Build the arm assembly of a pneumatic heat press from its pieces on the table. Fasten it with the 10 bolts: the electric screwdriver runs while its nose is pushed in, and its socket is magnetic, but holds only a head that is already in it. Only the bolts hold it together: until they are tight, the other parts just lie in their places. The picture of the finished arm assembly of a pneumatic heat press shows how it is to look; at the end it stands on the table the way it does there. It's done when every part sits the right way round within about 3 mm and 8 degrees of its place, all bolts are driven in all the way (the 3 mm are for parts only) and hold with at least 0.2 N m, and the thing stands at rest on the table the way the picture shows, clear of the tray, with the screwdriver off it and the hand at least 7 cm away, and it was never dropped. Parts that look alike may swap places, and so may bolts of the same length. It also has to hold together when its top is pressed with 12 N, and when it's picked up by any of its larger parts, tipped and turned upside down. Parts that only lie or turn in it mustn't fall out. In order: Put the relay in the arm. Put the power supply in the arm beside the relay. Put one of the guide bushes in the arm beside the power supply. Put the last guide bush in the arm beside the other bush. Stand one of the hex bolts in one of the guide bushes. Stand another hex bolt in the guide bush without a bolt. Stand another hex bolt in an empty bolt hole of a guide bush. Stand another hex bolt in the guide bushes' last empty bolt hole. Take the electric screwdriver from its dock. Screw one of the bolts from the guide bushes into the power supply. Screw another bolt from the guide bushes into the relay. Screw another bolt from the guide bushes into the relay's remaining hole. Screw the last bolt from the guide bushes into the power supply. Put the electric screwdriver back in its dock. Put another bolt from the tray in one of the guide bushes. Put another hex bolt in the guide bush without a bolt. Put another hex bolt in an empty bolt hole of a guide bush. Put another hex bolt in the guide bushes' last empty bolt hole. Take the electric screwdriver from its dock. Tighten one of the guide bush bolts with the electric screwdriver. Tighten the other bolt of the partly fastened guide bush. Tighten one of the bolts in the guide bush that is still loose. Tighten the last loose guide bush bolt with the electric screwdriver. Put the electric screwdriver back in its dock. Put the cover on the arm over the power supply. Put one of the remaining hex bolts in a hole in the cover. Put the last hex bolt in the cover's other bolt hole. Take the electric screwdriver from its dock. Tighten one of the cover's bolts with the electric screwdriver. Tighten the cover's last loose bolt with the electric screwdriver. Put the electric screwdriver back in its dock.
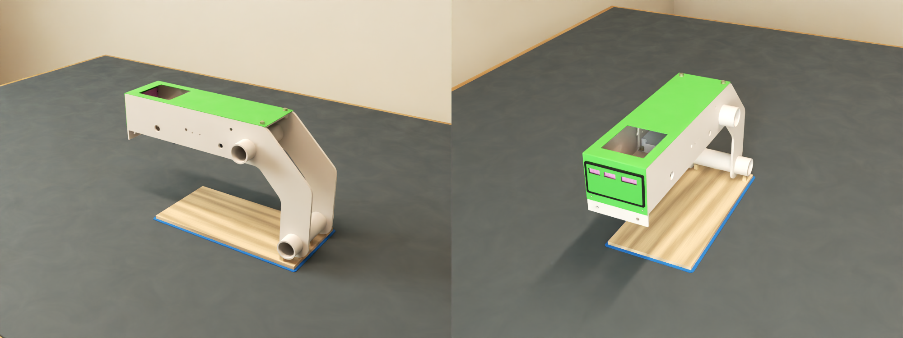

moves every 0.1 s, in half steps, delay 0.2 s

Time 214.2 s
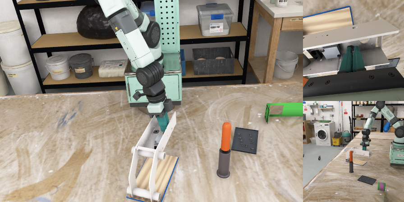C532 R501670465518598494534500594006e458545503

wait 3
R500504502
R498508502
hold
R500504500
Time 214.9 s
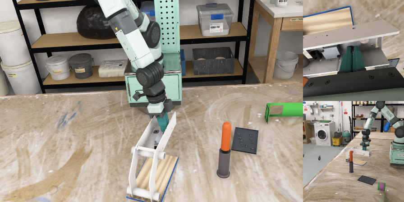C532 R501671466518598494534500594006e458545502

R500504500
R500504500
R500504500
hold
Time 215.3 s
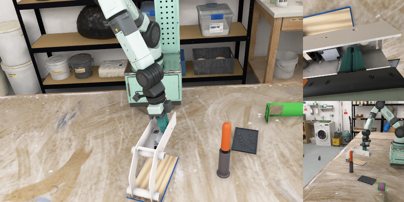C532 R501671466518598494534500594006e459546502

R500500500
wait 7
R500502498
hold
hold
R502502500
R502502502
R500502502
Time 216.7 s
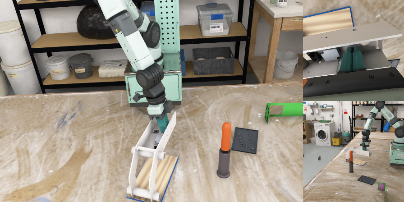C532 R501671466518598494534500594006e459546502

R498502502
hold
R496502500
hold
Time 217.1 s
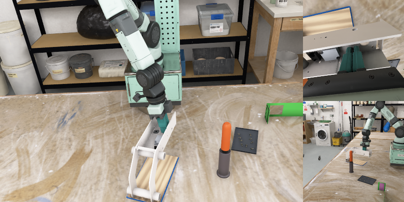C532 R501671466518598493534500594006e459546502

R498502498
hold
R502500498
R502500500
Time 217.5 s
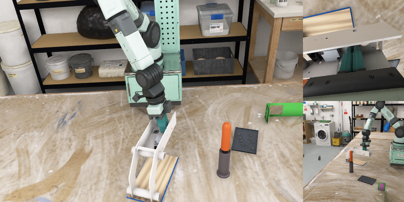C532 R501672466518598494534500594006e458546502

hold
hold
hold
hold
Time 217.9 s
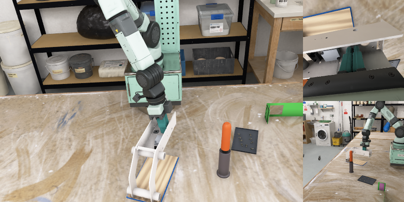C532 R501672466518598494534500594006e459546502

hold
Re524490502
R500502500
hold
R500504500
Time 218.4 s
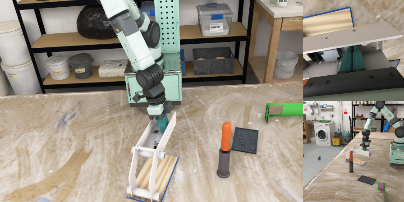C532 R501672466518598494534500594006e462545502

hold
R500504500
R500500500
hold
